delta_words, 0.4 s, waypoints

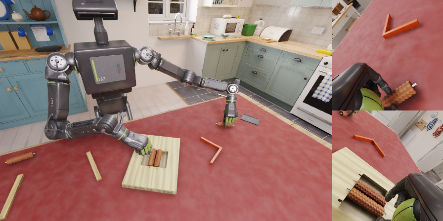R -85 596 482, 21 98 -4, 97 -21 -12, 19, tips 15 23 124, 15 71 126, 7 43 74, -10 41 66, -22 39 60. L 410 654 784, 1 100 0, 14 0 99, 11, tips 16 -28 124, 15 -64 126, 6 -44 74, -10 -40 66, -21 -39 59. Base. Camera 681, 2 58 81, 100 -3 0

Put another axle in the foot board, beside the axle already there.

R right 0 close 1t500501500i500500500m500500500r500500500l500500499 L up 9 away 1 close 11t501489497i502515496m500500497r500500497l501500497 B500500500
